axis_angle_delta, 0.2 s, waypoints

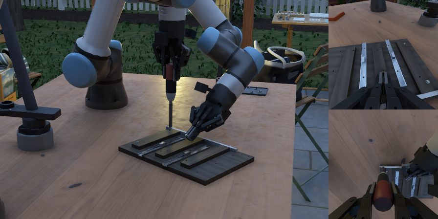R 351 178 954, 0 0 -100, 87 -49 0, 31. L 436 90 808, -50 -58 -64, -76 65 0, 2. Camera 687 -1263 1324, -23 92 -31, 97 24 0

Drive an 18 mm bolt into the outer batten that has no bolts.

right position: 0.0 0.0 -0.4; rotation: 0.11 0.06 -0.99 0.3; gripper: 1.0
left position: 0.0 0.0 -0.3; rotation: 0.94 -0.28 -0.18 0.2; gripper: 0.0
